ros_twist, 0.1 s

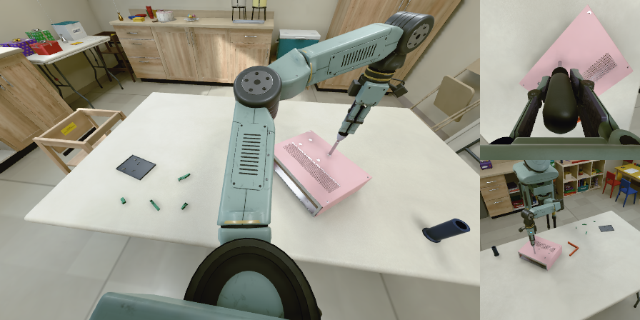R 727 -291 249, -1 0 -100, -98 18 1, 32. Base. Camera 234 10 578, 65 9 -75, 13 -99 0

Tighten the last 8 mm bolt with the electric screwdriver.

twist: {linear: {x: 0.000, y: 0.000, z: 0.000}, angular: {x: 0.00, y: 0.00, z: 0.00}}
gripper: {position: 0.000}
cmd_vel: {linear: {x: 0.000, y: 0.000}, angular: {z: 0.00}}
